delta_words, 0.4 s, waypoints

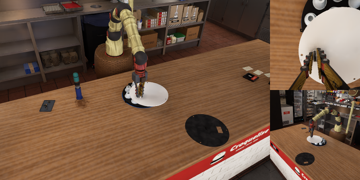R 56 873 1094, 1 100 1, 85 -1 52, 11. Base. Camera 988, 2 61 79, 100 -3 0

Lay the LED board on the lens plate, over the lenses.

R right 11 down 5 away 37 tipaway 1 ccw 32 tipright 1 close 10 B500499500
